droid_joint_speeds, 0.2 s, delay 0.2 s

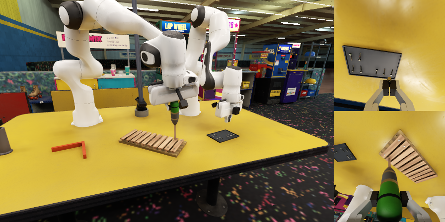R joints 16 28 24 101 7 61 35, 529 59 211, -28 14 -95, -1 -99 -15, 36. L joints -29 7 20 158 -10 15 21, 444 406 81, 1 0 -100, -35 94 0, 2. Camera 1155 -174 401, -91 29 -30, 30 95 1

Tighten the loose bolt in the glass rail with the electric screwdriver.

[-0.15, 0.23, 0.02, -0.33, 0.18, 0.35, -0.16, 1.00, 0.16, -0.31, 0.13, -0.04, 0.38, 0.37, 1.11, 1.00]
